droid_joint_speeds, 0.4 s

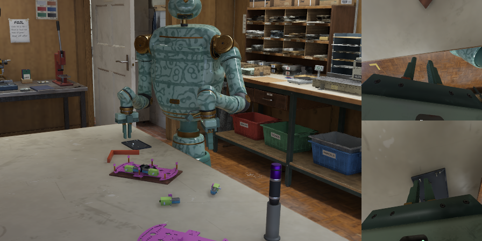R joints 1 4 -16 116 60 -144 15, 325 -176 38, 0 0 -100, -86 51 0, 13. L joints 32 28 -11 88 88 -147 15, 472 367 108, -6 6 -100, -79 -62 1, 28. Torso joints 365. Base. Camera 2063 1158 626, -84 -49 -23, -51 86 1

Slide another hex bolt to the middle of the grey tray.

[-0.20, -0.30, 0.14, 0.16, -0.29, -0.05, 0.78, 0.88, 0.00, 0.00, 0.00, 0.00, 0.01, -0.01, 0.01, 0.74, -0.001, 0.000, 0.000, 0.000]
